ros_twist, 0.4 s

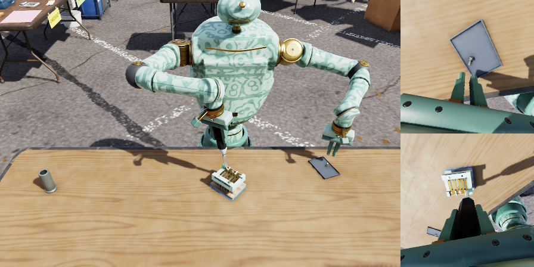R 507 -84 986, -5 19 -98, -60 -79 -13, 33. L 412 401 819, 0 0 -100, -42 -91 0, 11. Base. Camera 1357 -170 1695, -78 1 -63, 2 100 0

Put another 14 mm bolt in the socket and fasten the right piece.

right_twist: {linear: {x: -0.016, y: 0.055, z: 0.003}, angular: {x: -0.31, y: -0.09, z: -0.02}}
right_gripper: {position: 0.000}
left_twist: {linear: {x: 0.000, y: 0.000, z: 0.000}, angular: {x: 0.00, y: 0.00, z: 0.00}}
left_gripper: {position: 0.011}
cmd_vel: {linear: {x: 0.000, y: 0.000}, angular: {z: 0.000}}
